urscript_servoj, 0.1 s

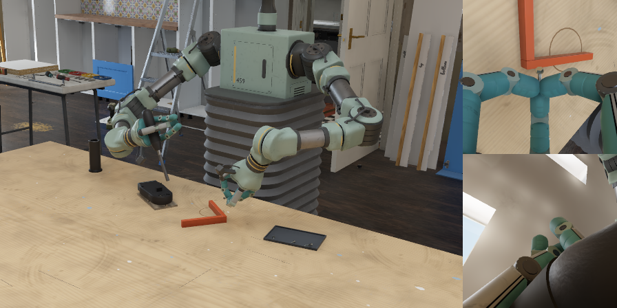R joints 46 33 -63 84 -18 64 -46, 497 -4 260, -1 91 42, -100 1 -5, 23, tips 0 26 136, 13 13 155, -13 7 155. L joints 58 52 -68 92 -101 82 -82, 489 210 75, -5 -57 -82, 4 -82 57, 0, tips 0 8 131, 7 -4 131, -6 -4 132. Torso joints 354. Base. Camera 1760 1157 689, -77 -57 -29, -60 80 3
servoj([0.7946, 0.5690, -1.0976, 1.4591, -0.3200, 1.1157, -0.8068]) # right
rq_move(213) # right
set_thumb([0.000, 0.026, 0.136]) # right
set_index([0.013, 0.013, 0.155]) # right
set_middle([-0.013, 0.007, 0.155]) # right
servoj([1.0129, 0.9042, -1.1862, 1.5999, -1.7699, 1.4346, -1.4387]) # left
rq_move(255) # left
set_thumb([0.000, 0.008, 0.131]) # left
set_index([0.007, -0.004, 0.131]) # left
set_middle([-0.006, -0.004, 0.132]) # left
set_torso([0.354])
set_base([0.000, 0.000, 0.0000])

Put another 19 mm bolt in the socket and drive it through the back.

servoj([0.9152, 0.5342, -1.1800, 1.4668, -0.3916, 1.1325, -0.7182]) # right
rq_move(209) # right
set_thumb([0.003, 0.034, 0.129]) # right
set_index([0.013, 0.009, 0.155]) # right
set_middle([-0.017, 0.004, 0.155]) # right
servoj([1.0170, 0.8572, -1.1886, 1.5501, -1.7061, 1.4219, -1.8907]) # left
set_thumb([0.000, 0.006, 0.131]) # left
set_index([0.005, -0.003, 0.129]) # left
set_middle([-0.004, -0.002, 0.130]) # left
set_base([0.000, 0.000, 0.0003])
